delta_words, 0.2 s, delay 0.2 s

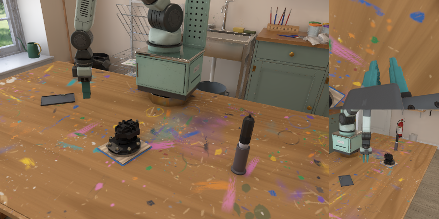R -302 445 956, -3 100 -1, -22 1 98, 21. Camera 545, 2 47 88, 100 -3 0

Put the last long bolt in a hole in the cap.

R left 63 down 22 away 68 cw 12 tipleft 1
